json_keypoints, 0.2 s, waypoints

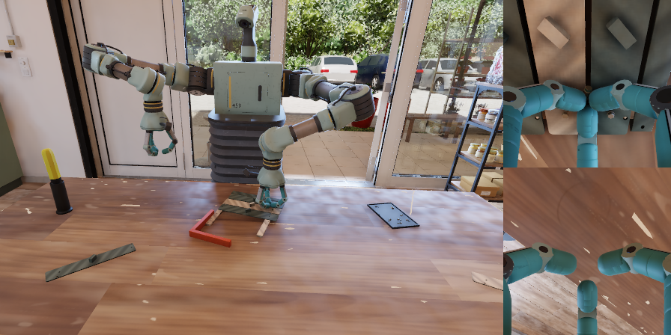R 367 -290 174, 0 0 -100, 28 -96 0, 21, tips 0 -19 133, 16 9 132, -16 10 133. L 414 100 11, 0 0 -100, -97 -23 0, 5, tips 0 11 133, 9 -5 133, -9 -5 133. Base. Camera 1271 66 511, -92 -3 -38, -5 100 2
{"right": {"points": [366.8, -289.9, 293.8, 361.3, -270.0, 173.8, 372.9, -309.9, 173.8], "thumb": [0.0, -18.6, 133.0], "index": [16.4, 9.3, 132.1], "middle": [-16.2, 9.5, 132.7]}, "left": {"points": [413.8, 100.1, 130.6, 402.0, 96.9, 10.6, 426.1, 102.6, 10.7], "thumb": [0.0, 10.8, 133.1], "index": [8.7, -5.1, 133.1], "middle": [-8.9, -5.0, 132.8]}, "base": [0.0, 0.0, 0.000]}

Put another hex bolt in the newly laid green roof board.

{"right": {"points": [366.8, -289.9, 293.8, 361.3, -269.9, 173.8, 373.0, -310.2, 173.9], "thumb": [0.0, -18.6, 133.1], "index": [16.3, 9.3, 132.2], "middle": [-16.8, 8.9, 132.6]}, "left": {"points": [411.8, 100.0, 130.4, 399.3, 96.6, 10.4, 424.8, 102.7, 10.4], "thumb": [0.0, 11.3, 133.5], "index": [9.6, -5.0, 133.4], "middle": [-8.7, -5.0, 132.9]}, "base": [0.1, 0.0, 0.000]}
